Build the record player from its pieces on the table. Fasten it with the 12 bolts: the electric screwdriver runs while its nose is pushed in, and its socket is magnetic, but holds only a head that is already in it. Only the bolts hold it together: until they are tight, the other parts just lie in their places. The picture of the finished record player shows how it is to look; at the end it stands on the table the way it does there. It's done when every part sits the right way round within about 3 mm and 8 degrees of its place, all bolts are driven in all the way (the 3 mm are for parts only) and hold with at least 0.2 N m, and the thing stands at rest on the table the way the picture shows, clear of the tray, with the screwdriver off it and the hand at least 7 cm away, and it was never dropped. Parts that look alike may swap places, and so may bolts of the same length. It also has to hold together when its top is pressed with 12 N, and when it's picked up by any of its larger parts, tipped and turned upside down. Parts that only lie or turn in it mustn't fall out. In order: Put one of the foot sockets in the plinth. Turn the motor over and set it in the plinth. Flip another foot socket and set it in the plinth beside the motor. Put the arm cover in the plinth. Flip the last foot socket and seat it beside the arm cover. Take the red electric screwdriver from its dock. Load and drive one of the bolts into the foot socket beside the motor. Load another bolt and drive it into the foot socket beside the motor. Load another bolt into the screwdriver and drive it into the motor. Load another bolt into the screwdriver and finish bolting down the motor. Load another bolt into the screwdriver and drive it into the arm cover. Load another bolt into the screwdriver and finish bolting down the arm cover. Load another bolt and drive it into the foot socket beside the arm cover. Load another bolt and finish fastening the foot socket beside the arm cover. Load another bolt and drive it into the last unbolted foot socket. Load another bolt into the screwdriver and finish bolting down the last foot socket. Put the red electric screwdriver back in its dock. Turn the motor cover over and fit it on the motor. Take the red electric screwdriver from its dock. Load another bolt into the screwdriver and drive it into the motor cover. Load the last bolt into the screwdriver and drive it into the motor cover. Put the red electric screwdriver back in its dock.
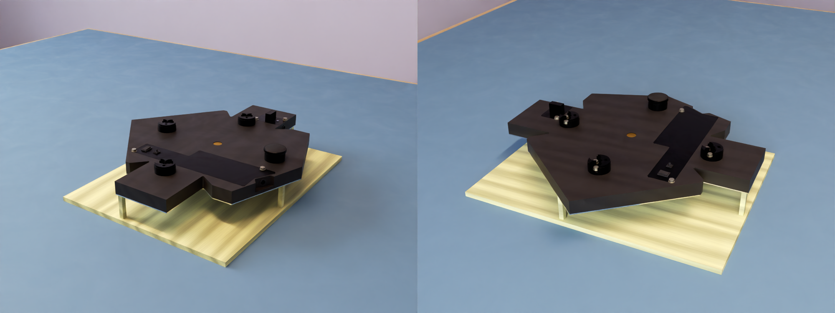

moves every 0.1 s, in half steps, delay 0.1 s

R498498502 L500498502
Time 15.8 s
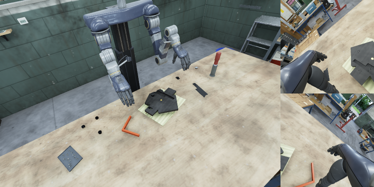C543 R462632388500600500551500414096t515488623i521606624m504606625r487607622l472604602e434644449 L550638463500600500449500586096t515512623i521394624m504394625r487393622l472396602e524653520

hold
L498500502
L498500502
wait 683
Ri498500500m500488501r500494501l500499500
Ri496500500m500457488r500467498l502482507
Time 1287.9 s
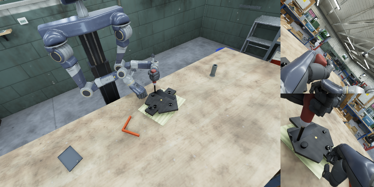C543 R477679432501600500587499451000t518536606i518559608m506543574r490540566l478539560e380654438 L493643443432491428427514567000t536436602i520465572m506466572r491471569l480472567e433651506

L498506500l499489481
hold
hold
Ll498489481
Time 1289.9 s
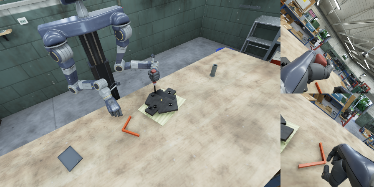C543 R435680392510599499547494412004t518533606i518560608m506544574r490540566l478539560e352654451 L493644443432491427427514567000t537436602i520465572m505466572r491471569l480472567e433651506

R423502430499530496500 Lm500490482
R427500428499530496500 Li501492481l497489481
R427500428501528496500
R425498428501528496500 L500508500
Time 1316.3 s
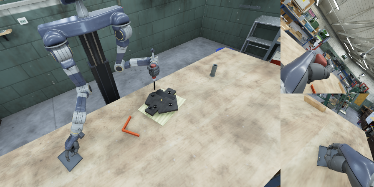C543 R379695341511599489424501435000t532578595i528610621m506541564r490538559l478537555e371655440 L493632443431491428428514568000t536436602i520465572m505466572r491471568l480472567e433651506

R513506522510456515500
R510506515510462513500
R505506509508470511500 Li501493481r499487480
R503506506505480507500
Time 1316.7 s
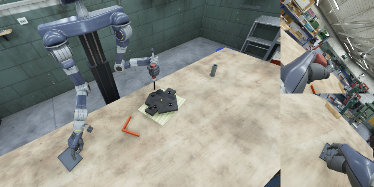C543 R381696345502600498446499416000t532578595i528610621m506541564r490538559l478537555e368655443 L493632443431491428428514568000t536436602i520465572m505466572r491471568l480472567e433651506

R501504504503488504500
Lm500490481l498489481
hold
R498498502500500500500
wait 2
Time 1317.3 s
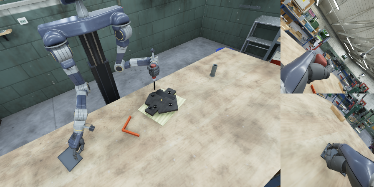C543 R381697346500600499451499413000t532578595i528610621m506541564r490538559l478537555e368655443 L493632443431491428428514568000t536436602i520465572m506466572r492471569l481472567e433651506

hold
Ll499489481
hold
hold
Ll498489481
Lr498488479
hold
Lm499490482
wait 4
R498506500 Lr498487480
R498516498
R498522498502500500500
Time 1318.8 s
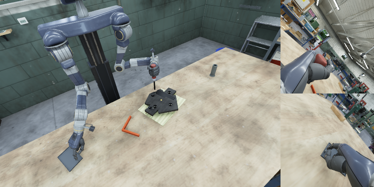C543 R381699345500600499451499413000t532578595i528610621m506541564r490538559l478537555e368655443 L493632443431491428428514568000t536436602i520465572m505466572r491471568l480472567e433651506

R498526498
R498522500
R498514500
hold
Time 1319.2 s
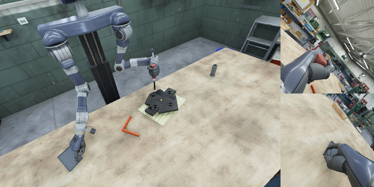C543 R381703345500600500451500413000t532578595i528610621m506541564r490538559l478537555e368655443 L493632443431491428428514568000t536436602i520465572m505466572r491471568l480472567e433651506

Lm500490481
Ri500499501 Ll498489482
hold
Ri501499501
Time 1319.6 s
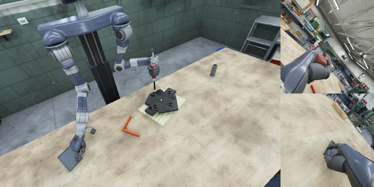C543 R381703345500600500451500413000t532578595i529610622m506541564r490538559l478537555e368655443 L493632443431491428428514568000t536436602i520465572m505466572r491471568l480472567e433651506

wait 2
R496502501i501500500
R494502501
R492502501i500501499
R488502502
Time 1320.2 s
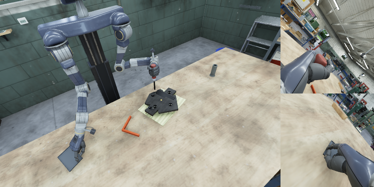C543 R380704345500600500451500413000t532578595i530610622m506541564r490538559l478537555e368655443 L493632443431491428428514568000t536436602i520465572m505466572r491471568l480472567e433651506

R486504502
R486502502i499500500 Lm500490482
R486500502
R486498502i499499501
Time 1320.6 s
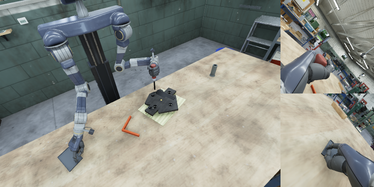C543 R377704345500600500451500413000t532578595i529611621m506541564r490538559l478537555e367655444 L493632443431491428428514568000t536436602i520465572m506466572r491471568l480472567e433651506

R486498502
R488500502
R492498501
R496494503
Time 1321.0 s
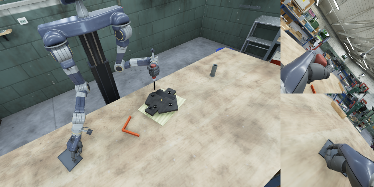C543 R375704345500600500451500413000t532578595i528610622m506541564r490538559l478537555e367655445 L493632443431491428428514568000t536436602i520465572m506466572r491471568l480472567e433651506

R498486502
R500478502
R500468502
R498466502 Ll497489481
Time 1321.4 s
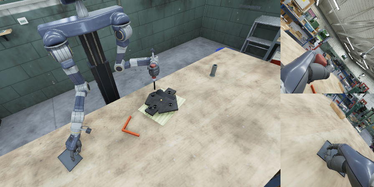C543 R375700345500600500451500413000t532578595i528610622m506541564r490538559l478537555e367655445 L493632443431491428428514568000t536436602i520465572m506466572r491471568l480472567e433651506

R498472502
R498480500 Lr499487481
hold
Ll498489481
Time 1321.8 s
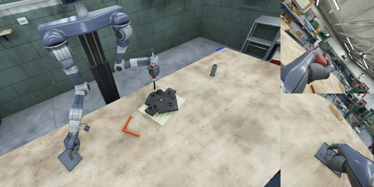C543 R375695345500600500451500413000t532578595i528610622m506541564r490538559l478537555e367655444 L493632443431491428428514568000t536436602i520465572m506466572r491471568l480472567e433651506

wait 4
Rt500494507i498499500
Rt498472524i494498501m500500503r500500501
Rt491444531i491497502m500501506r500501503l500500501
Rt485422522i492497502m500502509r500500503l501500502 Ll498489481
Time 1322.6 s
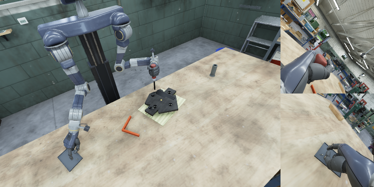C543 R375695345500600500451500413000t532564609i525609622m506541566r490538559l478537555e367655444 L493632443431491428428514568000t536436602i520465572m506466572r492471568l480472567e433651506

Rt487440509i493497501r500502505l501501504
Rt490460497i495498500m500502504 Lr498487480
Rt495482496i497499500r500501503
hold
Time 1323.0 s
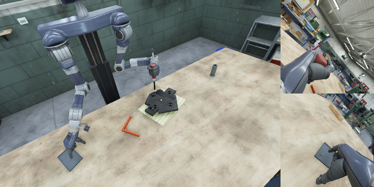C543 R375695345500600500451500413065t517494625i516606624m506543574r490540564l479538558e367655444 L493632443431491428428514568000t536436602i520465572m506466572r491471568l480472567e433651506

Rr500500501l500501501
hold
hold
R498496502
R498484502498502498500
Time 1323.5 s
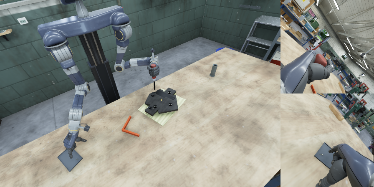C543 R375695345500600500451500413072t515488623i515606624m506543574r490540566l479539560e367655444 L493632443431491428428514568000t536436602i520465572m506466572r491471568l480472567e433651506

R496470503495506495500 Ll499489481
R491456505493510493500 Lr498487481
R485442506491512491500
R481430507488516490500 Ll498489481
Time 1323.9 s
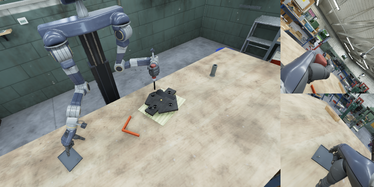C543 R373686346505600495445498416072t515488623i515606624m506543574r490540566l479539560e367655445 L493632443431491428428514568000t536436602i520465572m506466572r491471568l480472567e433651506

R475428508486518488500
R462440514484522486500
R452456519482522485500
R447472522482522487500
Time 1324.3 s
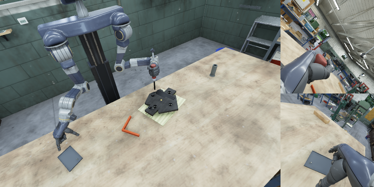C543 R366673348513597481432495427072t515488623i515606624m506543574r490540566l479539560e364655449 L493632443431491428428514568000t536436602i520465572m506466572r491471568l480472567e433651506

R448486520486520488500
R462494514488514490500
R475496510493508493500
hold
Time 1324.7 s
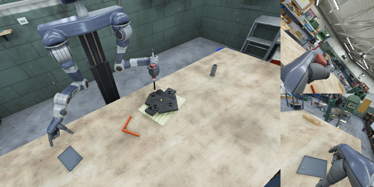C543 R358671351518594471424494435072t515488623i515606624m506543574r490540566l479539560e361654456 L493632443431491428428514568000t536436602i520465572m506466572r491471568l480472567e433651506

R496500503498502500500
hold
R498500502500500500500
hold
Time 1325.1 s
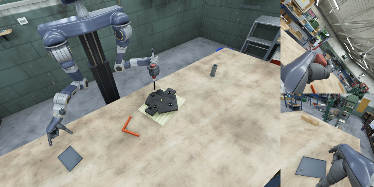C543 R357671351518594470424494436072t515488623i515606624m506543574r490540566l479539560e360654456 L493632443431491428428514568000t536436602i520465572m506466572r491471568l480472567e433651506

R500498500
R500498500
hold
hold
hold
hold
hold
hold
Ll498489482
Lm499490481
hold
hold
hold
hold
hold
hold
Li502493481
hold
hold
hold
Lm500490482
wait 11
Ll497489481
hold
Li501492481
hold
hold
Ll498489481
hold
hold
hold
hold
hold
Lr499487480
hold
hold
Ll498489481
hold
hold
Ll499489481
hold
hold
Ll498489481
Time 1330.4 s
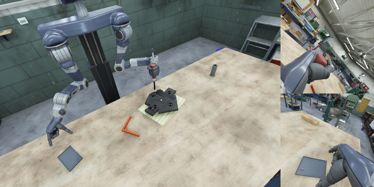C543 R357671351518594471424494436072t515488623i515606624m506543574r490540566l479539560e361654456 L493632443431491428428514568000t536436602i520465572m506466572r491471568l480472567e433651506

hold
Lr498487481
hold
hold
hold
hold
hold
hold
Lm500490481
hold
hold
hold
hold
hold
hold
hold
Ll498489482
hold
hold
hold
hold
hold
Li502493481
hold
hold
Lm500490482
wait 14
Lr498487480
Li501492481
Rt500502501i499494502 Ll497489482
R505500495502496502500t500511501i499484500
R514500486505490503500t500512501i500483498
R524500470509482505500t500514501
R532500457513474508500i501490485
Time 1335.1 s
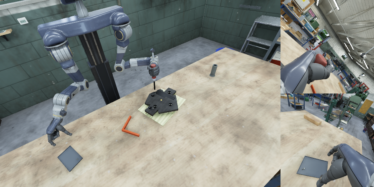C543 R360671347517595476429495430050t515500626i515588623m506543574r490540566l479539560e364655451 L493632443431491428428514568000t536436602i519465572m506466572r491471568l480472567e433651506

R539510448514466510500t500504498i501489485 Ll498489481
R541522447516464510500t501506493i501490487
R532540459516466510500t501510486i501490495
R522560472514468510500t501511483i501490499 Lm499490482
